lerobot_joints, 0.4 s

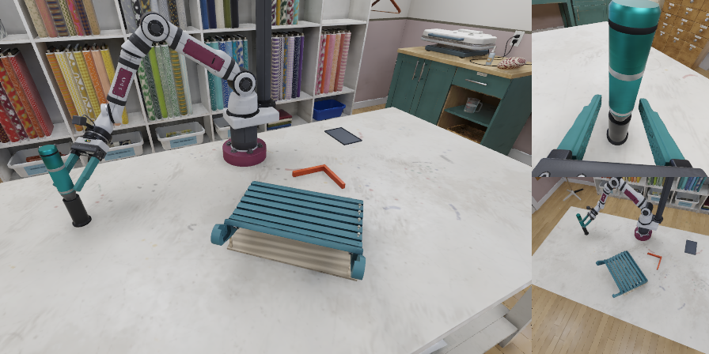R joints 91 49 100 94 54 19, 156 -552 124, 68 -56 -47, -64 -77 -1, 54. Camera 926 -336 564, -75 35 -56, 42 91 0
{"j1.pos": 91.2, "j2.pos": 49.0, "j3.pos": 100.3, "j4.pos": 94.0, "j5.pos": 54.2, "j6.pos": 19.5, "grip.pos": 67}

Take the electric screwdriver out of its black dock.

{"j1.pos": 89.8, "j2.pos": 50.1, "j3.pos": 97.9, "j4.pos": 95.1, "j5.pos": 53.3, "j6.pos": 20.6, "grip.pos": 67}
